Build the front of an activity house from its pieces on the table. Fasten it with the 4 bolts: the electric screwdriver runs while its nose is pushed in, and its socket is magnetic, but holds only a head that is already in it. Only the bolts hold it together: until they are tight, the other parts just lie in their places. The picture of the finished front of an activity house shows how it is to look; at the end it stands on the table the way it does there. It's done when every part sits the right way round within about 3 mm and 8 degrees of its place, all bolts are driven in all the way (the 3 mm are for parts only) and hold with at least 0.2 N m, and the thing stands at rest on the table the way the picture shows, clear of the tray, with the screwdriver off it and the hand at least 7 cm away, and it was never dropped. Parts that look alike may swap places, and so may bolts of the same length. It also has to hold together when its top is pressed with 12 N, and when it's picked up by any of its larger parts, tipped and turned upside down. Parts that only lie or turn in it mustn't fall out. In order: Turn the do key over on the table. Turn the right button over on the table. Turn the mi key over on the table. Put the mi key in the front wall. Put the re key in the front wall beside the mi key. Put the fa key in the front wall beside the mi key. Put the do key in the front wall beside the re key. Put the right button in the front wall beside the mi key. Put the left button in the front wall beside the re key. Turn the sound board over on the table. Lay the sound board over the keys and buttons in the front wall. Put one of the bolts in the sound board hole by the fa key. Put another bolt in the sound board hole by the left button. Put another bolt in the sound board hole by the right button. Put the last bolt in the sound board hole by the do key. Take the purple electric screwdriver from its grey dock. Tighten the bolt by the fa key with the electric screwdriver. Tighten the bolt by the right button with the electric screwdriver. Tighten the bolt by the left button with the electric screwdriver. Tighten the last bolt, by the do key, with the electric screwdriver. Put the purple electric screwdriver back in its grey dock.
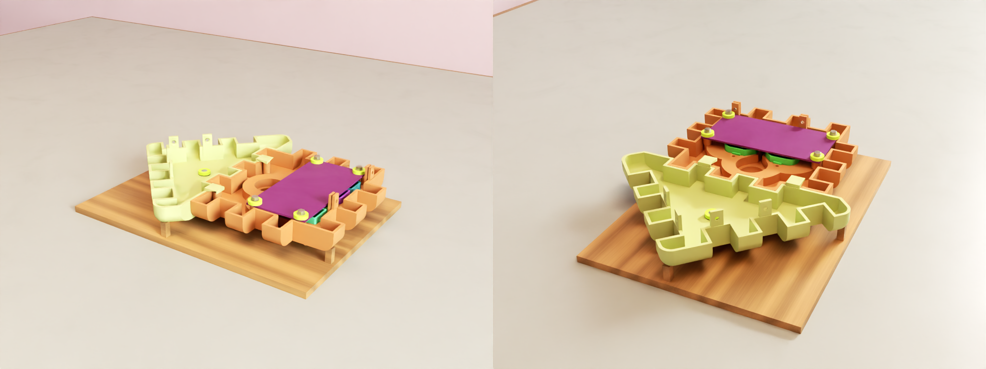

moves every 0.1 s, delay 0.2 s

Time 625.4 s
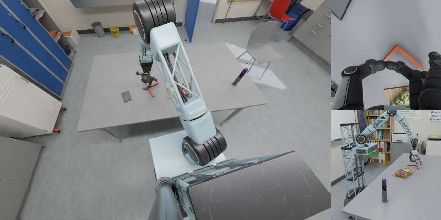C561 R465706422497600494548507588000t500488658i530615665m500509660r470614665e490546358

R552495509501522491500
R555495510502521491500
R557496511502521490500
R556498509503521490500
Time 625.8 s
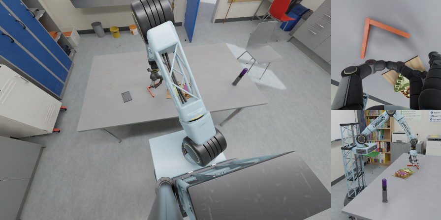C561 R488703426508600495574498567000t500488658i530615665m500509660r470615665e489545356

R555501509504521490500
R553503510505521490500i500501500
R551503510505521491500
R551502509505520491500
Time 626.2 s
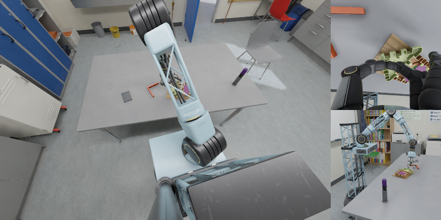C561 R512703430520598495590484539000t500488658i530615664m500509660r470615664e486548358

R552501508506520491500
R551503508507519491500i500500499
R545504508507517492500i500501499
R535505507505513493500i500500499
